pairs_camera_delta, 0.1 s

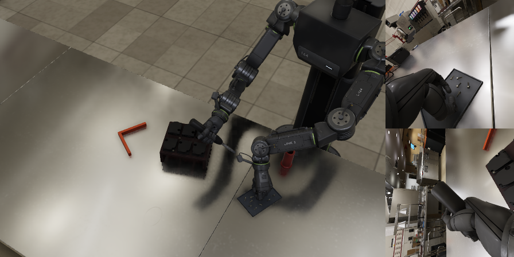R 46 42 1359, -5 58 -81, -76 50 41, 0, tips 30 55 86, 16 30 60, 4 28 59, -7 25 56, -18 24 55. L 243 257 1498, -11 66 74, -25 -74 63, 1, tips 15 -29 91, 15 -49 92, 5 -37 62, -8 -34 56, -18 -33 50. Base. Camera 1326, 0 -65 -76

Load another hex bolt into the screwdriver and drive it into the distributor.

R: position x=+3 y=+23 z=+26 rotation rx=-0.2 ry=+1.1 rz=-1.0 thumb thumb_x=-2 thumb_y=+6 thumb_z=-3 index index_x=+2 index_y=+7 index_z=-15 middle middle_x=+0 middle_y=+9 middle_z=-11 ring ring_x=-2 ring_y=+11 ring_z=-15 little little_x=-1 little_y=+11 little_z=-18 | L: position x=+0 y=+0 z=+0 thumb thumb_x=+0 thumb_y=+0 thumb_z=+0 index index_x=+0 index_y=+0 index_z=+0 middle middle_x=+0 middle_y=+0 middle_z=+0 ring ring_x=+0 ring_y=+0 ring_z=+0 little little_x=+0 little_y=+1 little_z=+0 | base forward=+0 left=+0 turn_left=+0.0
